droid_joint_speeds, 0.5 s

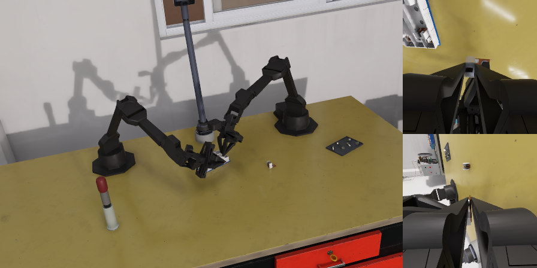R joints 36 36 83 73 64 160, 392 -9 106, -30 85 -43, 14 -41 -90, 3. L joints 54 25 76 9 54 -19, 366 1 130, 14 -41 -90, 94 35 -1, 11. Camera 1875 -343 1095, -86 15 -49, 23 97 -10

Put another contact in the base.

[0.00, 0.00, 0.00, 0.00, 0.00, 0.00, 0.73, 0.00, 0.00, 0.00, 0.00, 0.00, 0.00, 0.98]
